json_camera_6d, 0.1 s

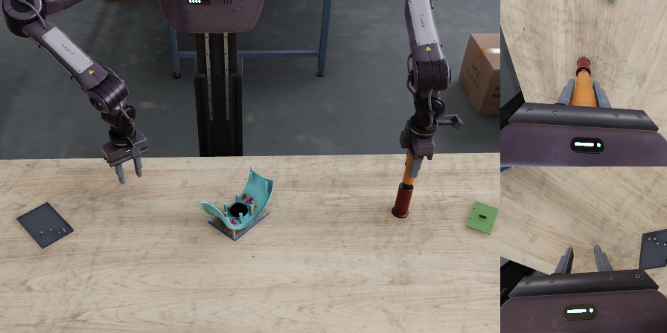R -330 25 1568, 0 75 66, -81 39 -44, 40. L 429 2 1517, -1 75 66, 1 66 -75, 35. Base. Camera 1176, 0 -75 -66
{"right": {"position": [-0.330, 0.025, 1.568], "rotation": [0.585, 0.539, -0.606, -0.811, 0.387, -0.439], "gripper": 0.040}, "left": {"position": [0.429, 0.002, 1.517], "rotation": [1.000, 0.001, 0.021, 0.015, 0.660, -0.751], "gripper": 0.035}, "base": [0.000, 0.000, 0.000]}

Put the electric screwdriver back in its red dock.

{"right": {"position": [-0.330, 0.025, 1.568], "rotation": [0.585, 0.538, -0.606, -0.811, 0.387, -0.440], "gripper": 0.040}, "left": {"position": [0.428, 0.007, 1.520], "rotation": [1.000, -0.001, 0.017, 0.014, 0.659, -0.752], "gripper": 0.000}, "base": [0.000, 0.000, 0.000]}
